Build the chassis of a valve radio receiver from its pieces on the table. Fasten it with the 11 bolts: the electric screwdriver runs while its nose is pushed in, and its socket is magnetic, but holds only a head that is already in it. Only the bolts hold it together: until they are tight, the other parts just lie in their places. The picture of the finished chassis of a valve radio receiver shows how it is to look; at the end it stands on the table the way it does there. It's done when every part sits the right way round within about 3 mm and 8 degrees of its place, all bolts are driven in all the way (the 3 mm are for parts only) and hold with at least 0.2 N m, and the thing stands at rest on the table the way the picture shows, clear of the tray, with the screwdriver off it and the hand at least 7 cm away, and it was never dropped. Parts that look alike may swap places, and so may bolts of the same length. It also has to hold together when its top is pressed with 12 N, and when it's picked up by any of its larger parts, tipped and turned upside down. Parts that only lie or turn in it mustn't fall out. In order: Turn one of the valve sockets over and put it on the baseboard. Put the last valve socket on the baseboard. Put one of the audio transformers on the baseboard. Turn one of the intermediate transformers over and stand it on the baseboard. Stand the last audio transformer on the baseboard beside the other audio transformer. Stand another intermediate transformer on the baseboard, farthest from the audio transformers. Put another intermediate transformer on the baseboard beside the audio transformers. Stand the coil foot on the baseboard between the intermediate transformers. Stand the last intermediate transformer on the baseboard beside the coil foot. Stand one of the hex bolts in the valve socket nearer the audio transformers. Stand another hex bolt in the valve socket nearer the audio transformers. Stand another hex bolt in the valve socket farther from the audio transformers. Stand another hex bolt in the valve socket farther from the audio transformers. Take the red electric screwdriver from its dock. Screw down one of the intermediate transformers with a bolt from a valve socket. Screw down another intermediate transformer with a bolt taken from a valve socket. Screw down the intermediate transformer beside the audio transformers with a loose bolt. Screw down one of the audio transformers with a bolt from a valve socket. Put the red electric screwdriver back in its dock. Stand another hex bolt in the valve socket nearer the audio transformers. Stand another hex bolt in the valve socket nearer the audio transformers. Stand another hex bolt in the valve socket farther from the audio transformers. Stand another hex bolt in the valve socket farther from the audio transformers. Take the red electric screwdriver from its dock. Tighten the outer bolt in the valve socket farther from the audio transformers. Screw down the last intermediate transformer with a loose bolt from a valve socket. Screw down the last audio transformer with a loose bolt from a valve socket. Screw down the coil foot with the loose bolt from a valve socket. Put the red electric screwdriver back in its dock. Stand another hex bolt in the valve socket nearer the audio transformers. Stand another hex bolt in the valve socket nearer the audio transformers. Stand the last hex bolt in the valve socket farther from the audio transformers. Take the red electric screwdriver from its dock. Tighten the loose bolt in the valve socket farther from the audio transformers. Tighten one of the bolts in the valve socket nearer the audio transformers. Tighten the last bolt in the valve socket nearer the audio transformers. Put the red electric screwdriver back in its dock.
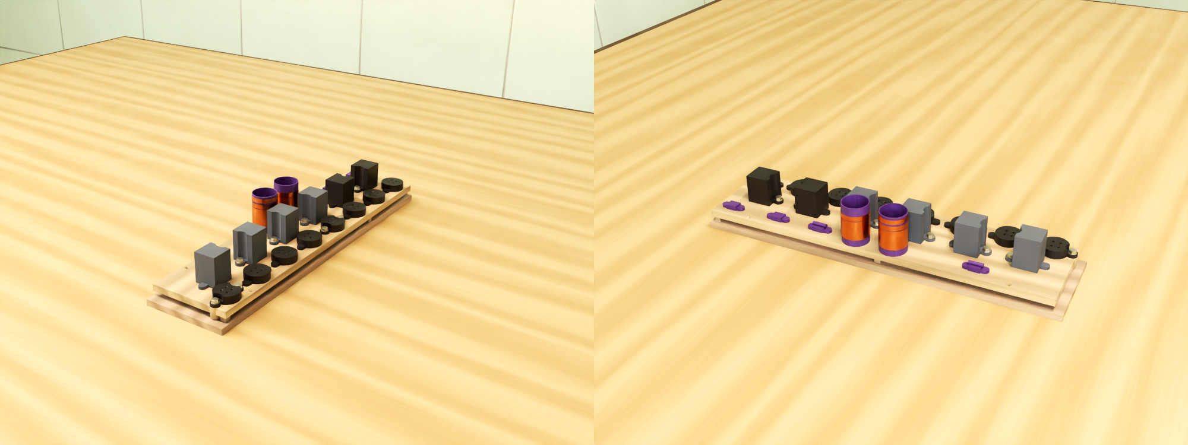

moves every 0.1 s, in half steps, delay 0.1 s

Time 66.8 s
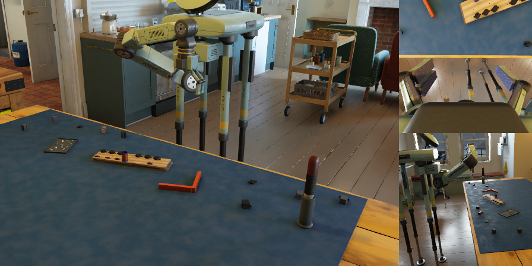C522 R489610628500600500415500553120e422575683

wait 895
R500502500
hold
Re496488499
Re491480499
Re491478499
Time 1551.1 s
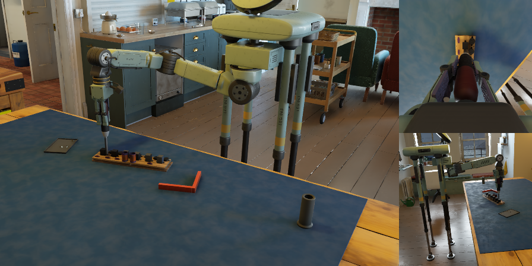C522 R410636615501600501522499597030e467593682

R499514498
hold
hold
hold
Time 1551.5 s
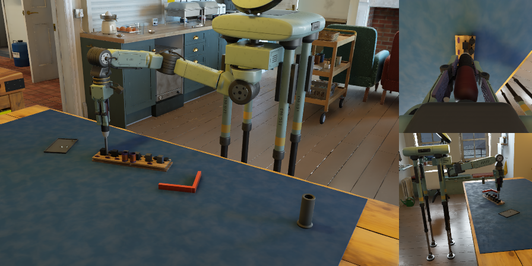C522 R410637615501600501522498597030e467593682

hold
R498514499
hold
hold
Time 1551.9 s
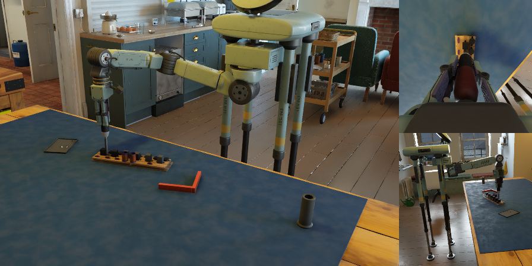C522 R410637615501600501522498597030e467593681

R500514500500500500500
hold
R500514500
R500514500
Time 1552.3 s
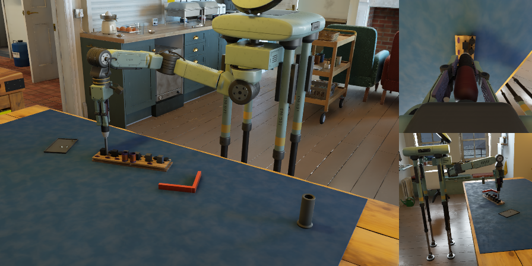C522 R410637615501600501522498597030e467593682

hold
R500516500
hold
R500518500
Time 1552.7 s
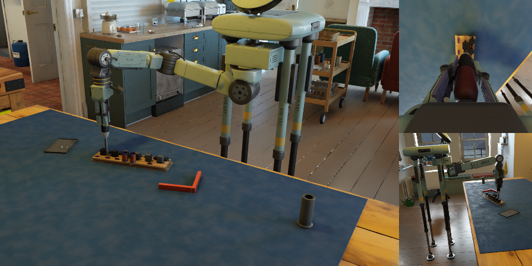C522 R410637615501600501522499597030e467593682

R500516500
hold
hold
hold
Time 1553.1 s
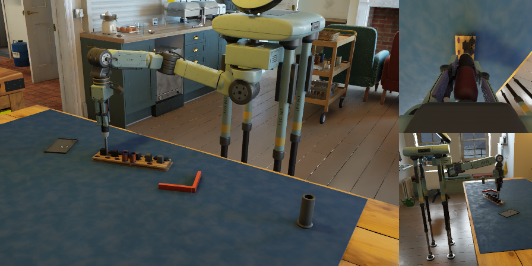C522 R410637615501600501522499597030e467593682

hold
hold
hold
hold
hold
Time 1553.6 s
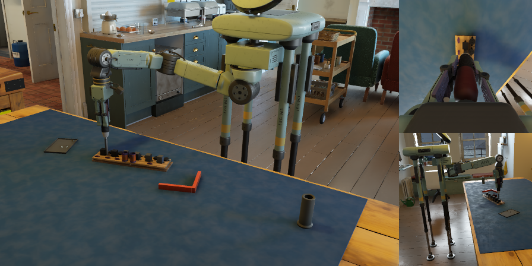C522 R410637615501600501522499597030e467593682

hold
R500510500
R500502500
R508498498501500504500
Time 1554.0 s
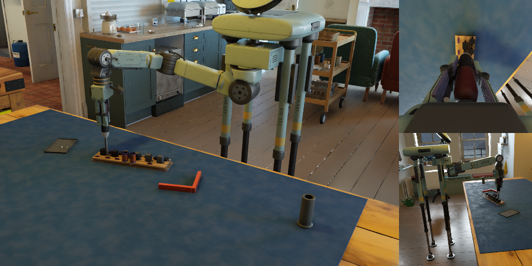C522 R410637615501600501522499597030e467593682

R517500495504500511500
R525504492505500517500
R527506492504500520500
R529506493504500520500
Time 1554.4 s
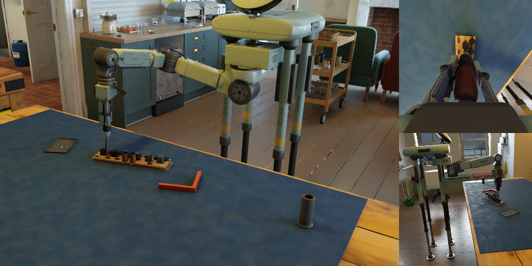C522 R413636614492600504522498597030e469591685

R529506493504500520500
R529510493504500520500
R527512492506500519500
R527512492505500517500
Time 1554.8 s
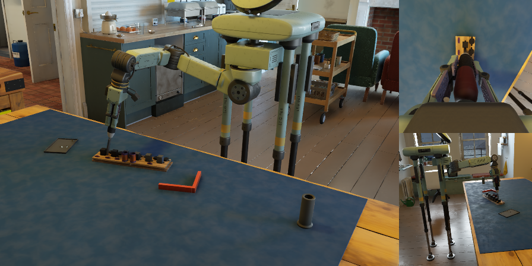C522 R420638613473596508523498597030e473587691

R525510492503500518500
R521504494502500512500
R510494497
R504490499
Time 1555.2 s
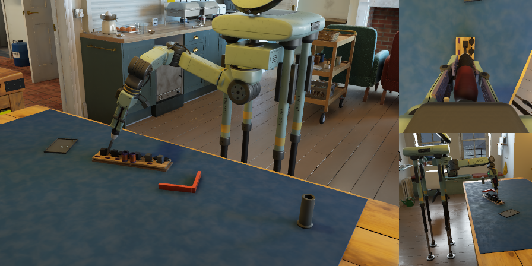C522 R425639611462592511523498597030e474585691

R502492499
hold
R500498500
hold
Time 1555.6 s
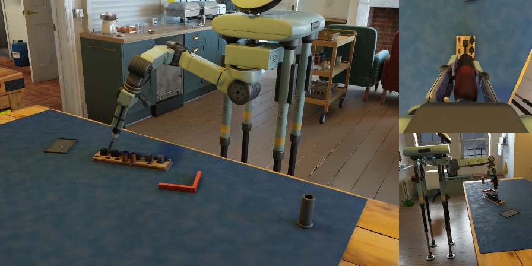C522 R426638611463592511523498597030e474585691

R501498502501500502500
hold
hold
hold
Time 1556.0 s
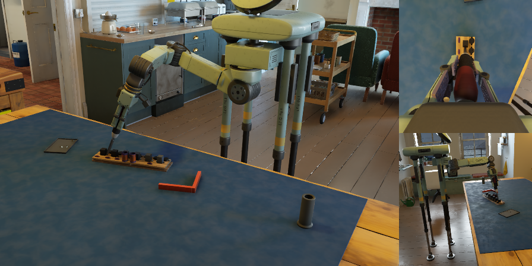C522 R426638611462592511523498597030e474584692

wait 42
R494492500498500494500
R486484502496500489500
R475472506495500478500
R467464508493500471500
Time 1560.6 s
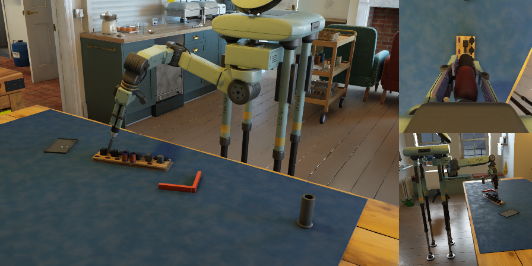C522 R423636612469594509523498597030e474585691

R467454508491502471500
R476446510493506477500
R495456510493526485500
R514478510492552494500
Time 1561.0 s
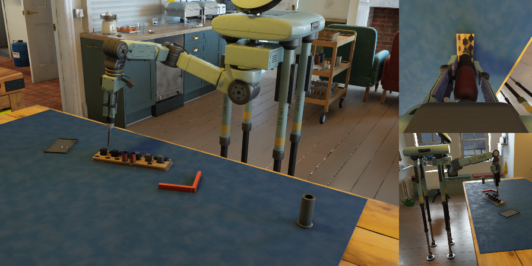C522 R417626614489599504527499596030e472585686

R522492510493568496500
R524498509493572496500
R523498508493570496500
R523498508494572494500
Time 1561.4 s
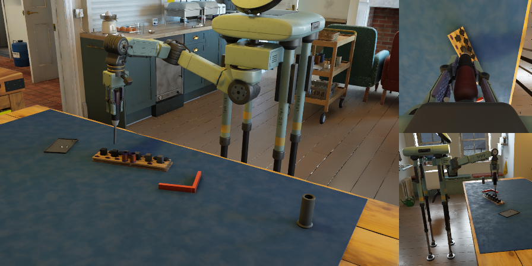C522 R422624616494600503570503572030e473582688

R524496509494574494500
R524498511496572495500
R522502512496564495500
R519508507496554495500
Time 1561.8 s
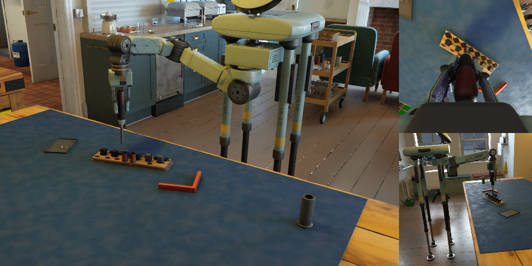C522 R428625618499600500598501519030e477579693

R510516505499536496500
R504522505
R501516502499502498500
R501506502
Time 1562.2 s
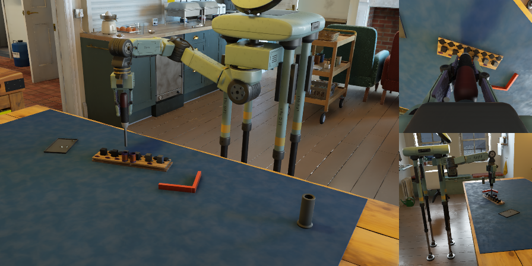C522 R429628619501600500600499503030e478580694

R500500500500500500500
R500498500
hold
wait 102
R499502496
